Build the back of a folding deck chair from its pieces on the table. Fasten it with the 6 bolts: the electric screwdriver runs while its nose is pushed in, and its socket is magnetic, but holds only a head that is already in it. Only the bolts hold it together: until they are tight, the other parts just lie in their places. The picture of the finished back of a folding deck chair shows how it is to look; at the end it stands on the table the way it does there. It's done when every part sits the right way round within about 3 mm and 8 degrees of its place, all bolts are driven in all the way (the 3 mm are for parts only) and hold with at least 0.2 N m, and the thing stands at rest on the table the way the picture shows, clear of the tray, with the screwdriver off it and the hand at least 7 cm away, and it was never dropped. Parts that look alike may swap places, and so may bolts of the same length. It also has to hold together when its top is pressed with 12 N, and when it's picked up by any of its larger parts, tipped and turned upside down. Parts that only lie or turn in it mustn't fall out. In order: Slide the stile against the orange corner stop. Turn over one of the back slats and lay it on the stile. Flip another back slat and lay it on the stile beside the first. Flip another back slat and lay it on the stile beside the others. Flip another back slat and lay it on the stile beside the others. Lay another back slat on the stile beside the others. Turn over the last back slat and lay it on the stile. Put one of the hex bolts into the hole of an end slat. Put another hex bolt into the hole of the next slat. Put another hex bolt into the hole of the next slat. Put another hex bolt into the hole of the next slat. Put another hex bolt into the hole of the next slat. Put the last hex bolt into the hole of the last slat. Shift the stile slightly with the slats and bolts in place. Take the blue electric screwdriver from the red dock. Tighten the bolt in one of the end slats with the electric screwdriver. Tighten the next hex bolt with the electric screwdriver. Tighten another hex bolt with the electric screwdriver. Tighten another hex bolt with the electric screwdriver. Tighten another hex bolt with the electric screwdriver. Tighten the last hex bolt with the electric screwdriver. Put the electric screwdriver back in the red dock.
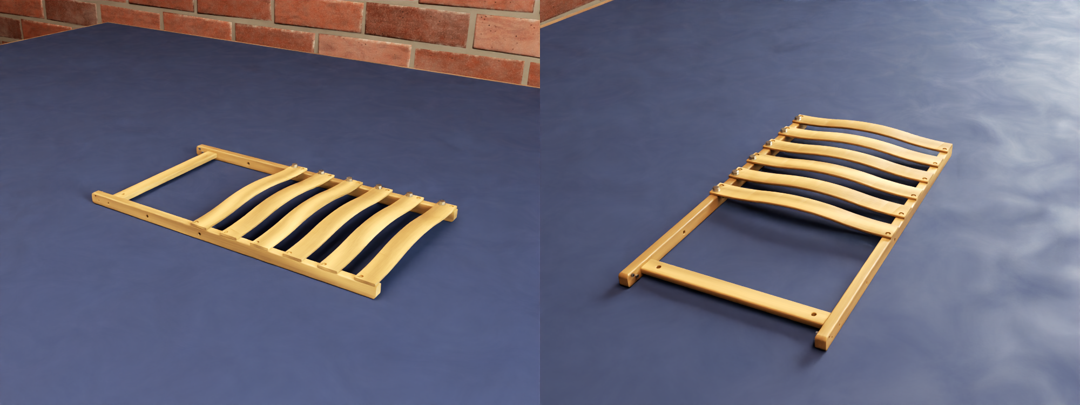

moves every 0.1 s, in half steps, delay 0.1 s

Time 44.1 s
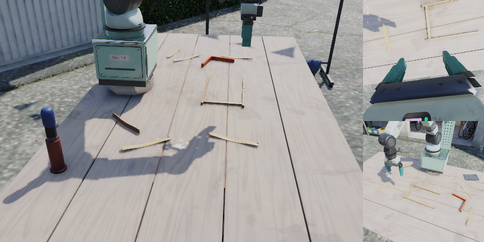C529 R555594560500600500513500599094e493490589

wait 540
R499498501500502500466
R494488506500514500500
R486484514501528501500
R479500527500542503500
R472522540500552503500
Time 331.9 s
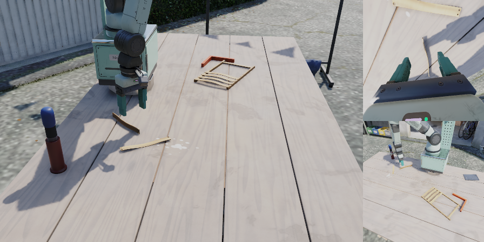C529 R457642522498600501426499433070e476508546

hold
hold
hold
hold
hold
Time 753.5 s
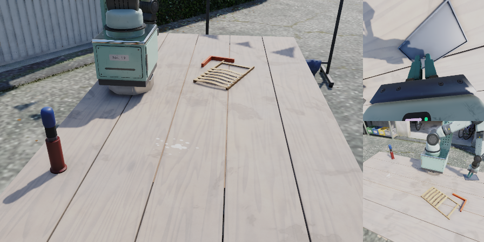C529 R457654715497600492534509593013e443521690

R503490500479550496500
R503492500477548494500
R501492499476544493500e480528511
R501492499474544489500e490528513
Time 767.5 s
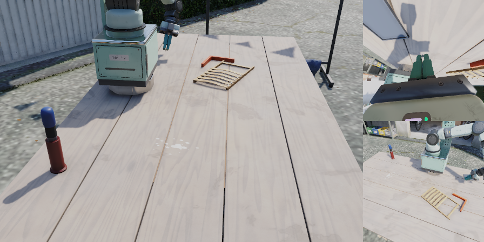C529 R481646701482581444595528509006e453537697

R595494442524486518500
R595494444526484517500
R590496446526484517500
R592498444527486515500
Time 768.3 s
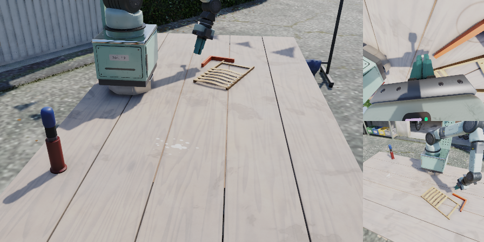C529 R520644677470591471581540542006e492525677

R587502437530484510500
R592498436530484510500e576510418
R592500439530486507500
R593504437530486507500
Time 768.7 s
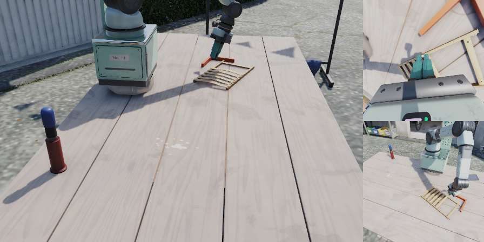C529 R539644664465593487572536559006e510526660

R590508440533484507500
R590512440534482506500
R585516443535484504500
R576518449535484501500
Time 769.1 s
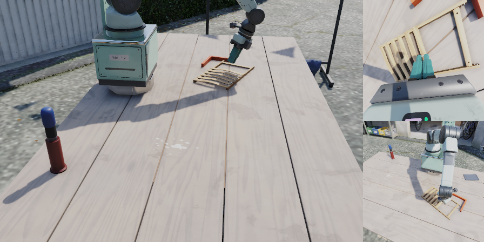C529 R558646651461592504563524574006e524534641

R563520456534486500500
R548522466528488500500
R528524480520492500500
R511526489513494499500
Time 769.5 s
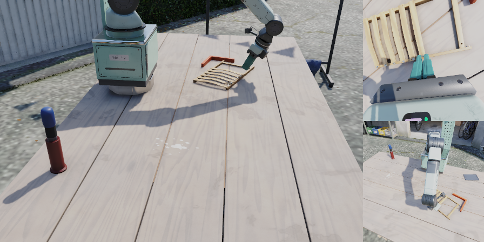C529 R572650642458588521554505584006e532547624

R503518497
R501508499503500500500
hold
hold
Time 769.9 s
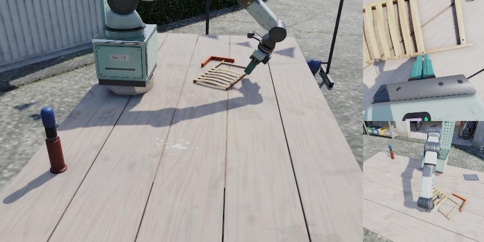C529 R573653640458587525552500586006e534552621

hold
hold
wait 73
R497500503
R492500506
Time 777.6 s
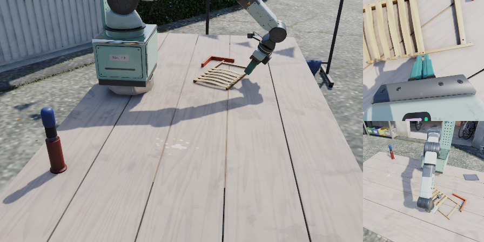C529 R573654640458587526552500585006e534552621

R489500509
R493502507
R496504504
R499506501
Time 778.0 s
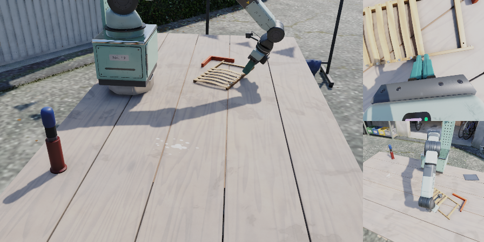C529 R572654642458587526552500585006e533551622

R499506499
R501504499
R501504499
hold
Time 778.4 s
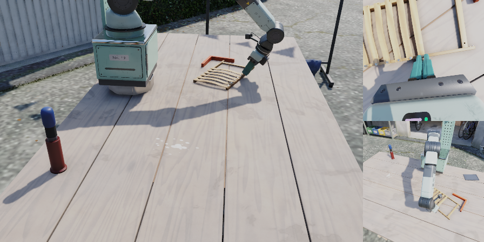C529 R572655642458587526552500585006e534552622

R499504501
R499504501
R499504501
R500498500
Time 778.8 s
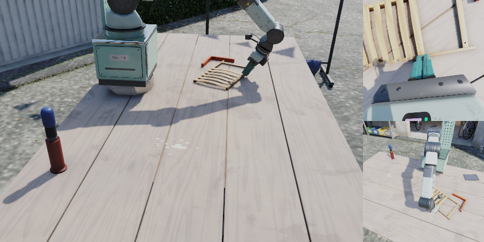C529 R571656642458587525552500585006e534552622

hold
hold
hold
hold
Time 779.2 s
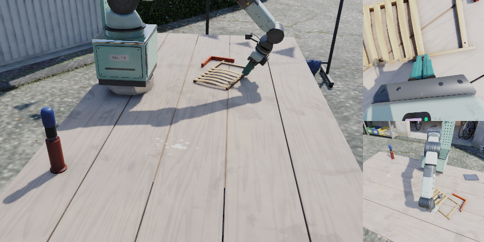C529 R571655642458587526552500585006e534552622

hold
hold
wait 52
R501502499
hold
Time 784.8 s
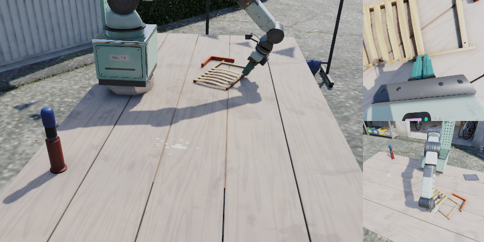C529 R571655642458587526552500585006e534552622

R501502499
hold
R501502501
hold
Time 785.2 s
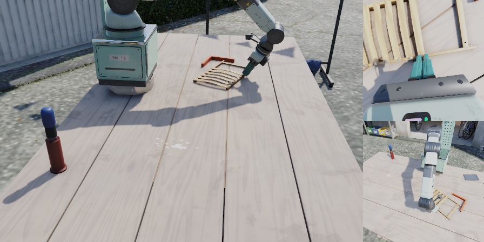C529 R572656642458587526552500585006e534552622

R500502500
R499502499
R497502497
hold
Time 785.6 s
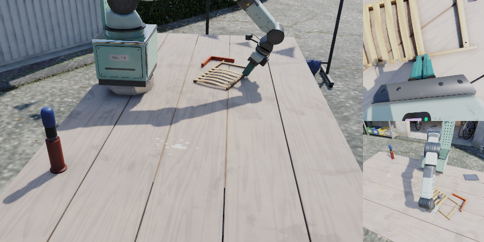C529 R572656642458587526552500585006e534553622

R500502500
R500502503
R500502503
R500502503
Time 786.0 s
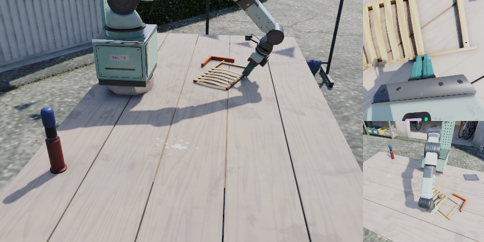C529 R571656642458587526552500585006e534553622

hold
R497502500
hold
hold
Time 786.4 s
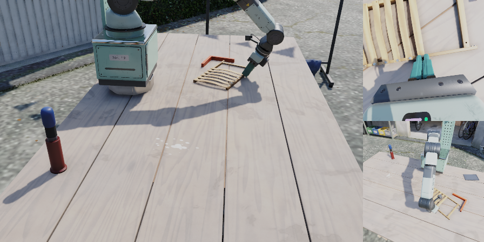C529 R571656642458587525552500585006e534553622

hold
hold
hold
hold
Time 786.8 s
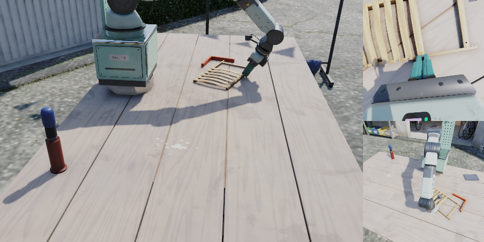C529 R571656642458587526552500585006e534553622

hold
hold
Re503500486
hold
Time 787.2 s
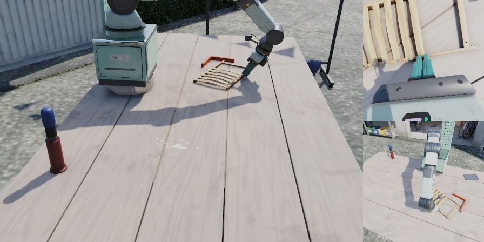C529 R571656642458587525552500585006e534553622

hold
hold
hold
hold
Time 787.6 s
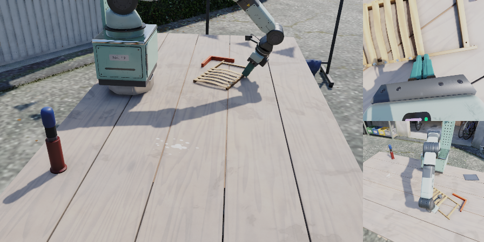C529 R571656642458587526552500585006e534553620

hold
hold
hold
hold
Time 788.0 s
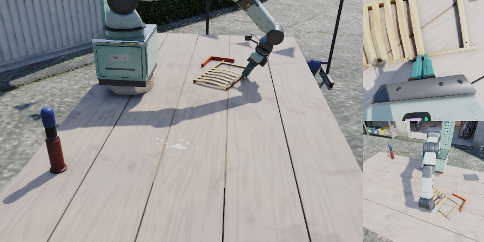C529 R571656642458587526552500585006e534553620

hold
hold
hold
hold
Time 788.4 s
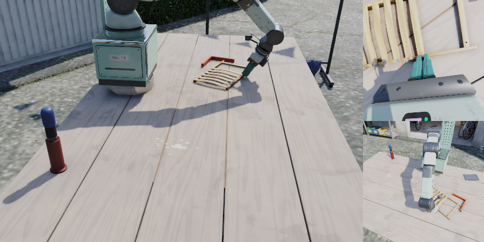C529 R571656642458587526552500585006e534553620

hold
hold
hold
hold
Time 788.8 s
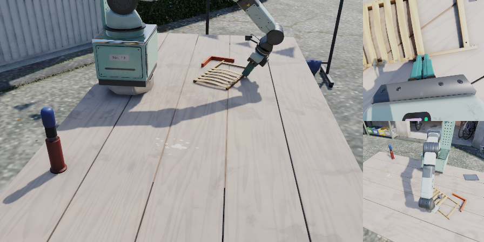C529 R571656642458587526552500585006e534553620

hold
hold
hold
hold
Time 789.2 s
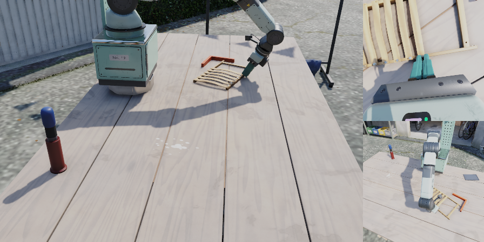C529 R571656642458587526552500585006e534553620

hold
hold
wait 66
R500500500500500500505
hold
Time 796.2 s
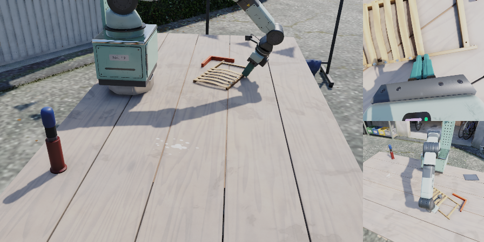C529 R571656642458587526552500585006e534553620

hold
hold
R501492501499496499500
R503478500501490496500
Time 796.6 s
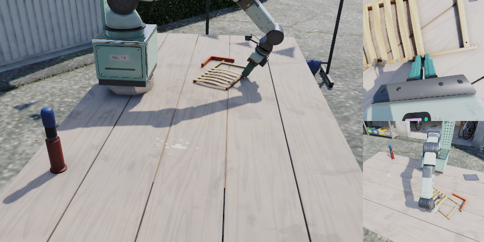C529 R571656642458587526552500585011e534553620

R500466503504478490500
R489464514504464484500
R475468528506452480540
R463470540506444477540
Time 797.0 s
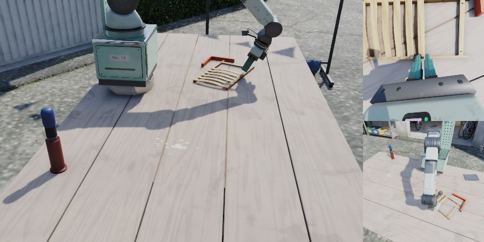C529 R570650644461590520534494594011e532545621

R458472545506442477540
R452472554506442477539
R452476551506444480500
R452478554506444480500
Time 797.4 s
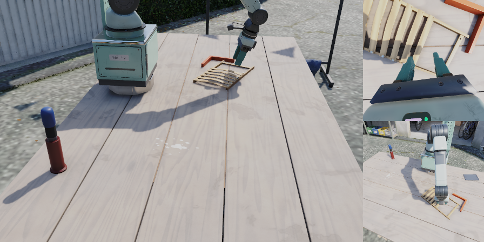C529 R561644653470595509492488599057e527530629

R454484555504444479500
R454488555504444479500
R454492553503444480500
R455494551503442480500
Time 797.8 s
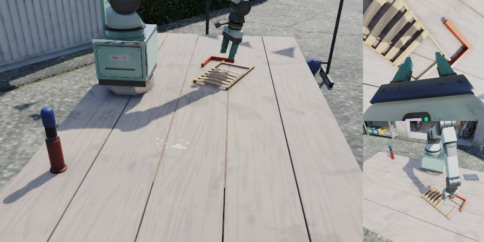C529 R551641665483598503451489586060e519520636

R463500545503446480500
R472506537501452482500
R480512526500460486500
R489516514500470489500
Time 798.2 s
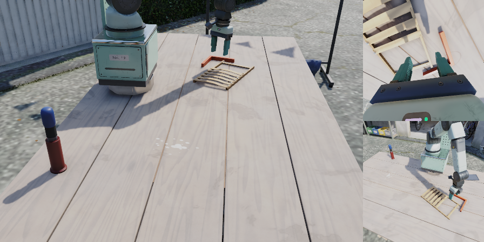C529 R544642673496600500422497562060e512515644

R494514506500480492500
hold
hold
R500500500
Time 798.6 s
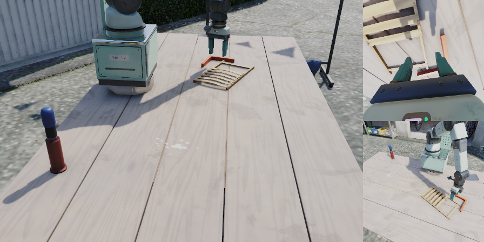C529 R542644674501600500415501552060e511515647

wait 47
R500506500500500500468
R500526500
R499546499
R499558499
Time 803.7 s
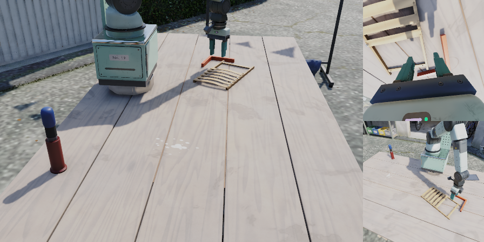C529 R543646675501600500415501552043e512516648

R499558499
R500548500
R500532500
R500516500
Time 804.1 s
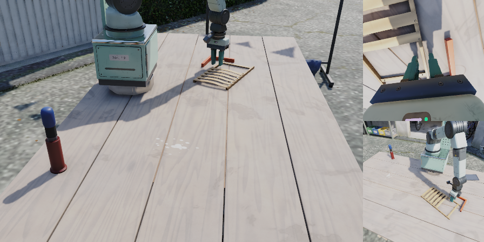C529 R542657674500600500415500552028e515525651

hold
hold
R501500499500500500472
hold
R500500500
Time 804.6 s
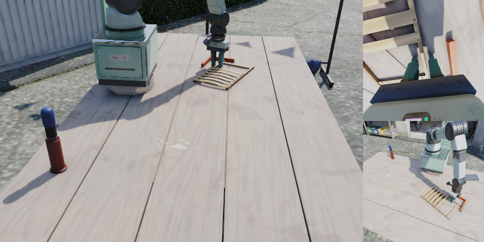C529 R542659674501600500415501552028e516527652

hold
hold
hold
hold
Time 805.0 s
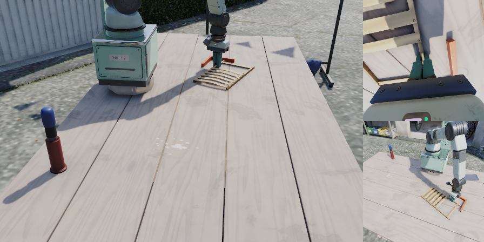C529 R542659674500600500415501552008e516527652

hold
hold
hold
hold
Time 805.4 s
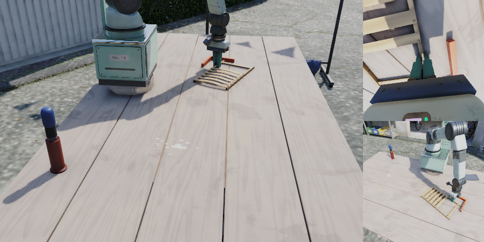C529 R542659674500600500415501552007e516527652

hold
hold
hold
hold
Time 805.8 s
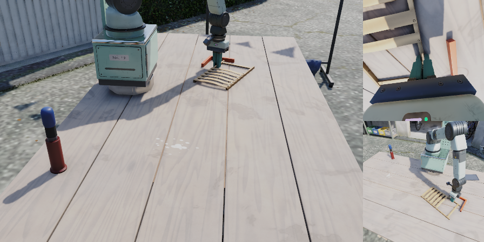C529 R542659674500600500415500552007e516527652

hold
R503498503
R503498506
R503500508
